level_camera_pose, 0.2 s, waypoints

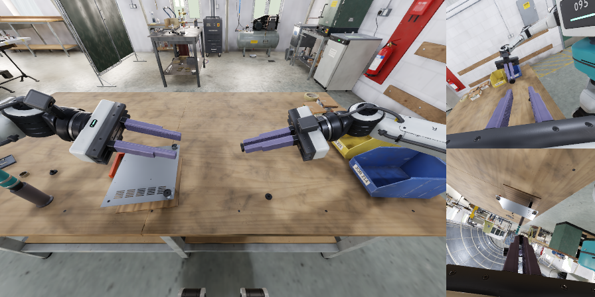R 68 276 285, -95 32 0, 8 25 -97, 8. L -114 236 247, 96 29 0, -9 29 -95, 38. Base. Head 0 45. Camera 532, 0 71 71, 100 0 0
R517569321405532500508525403008 L471559312596529500491529405038 B500500500 E500500

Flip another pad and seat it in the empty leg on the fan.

R515564317401516500504526403000 L477559312599514500496528404038
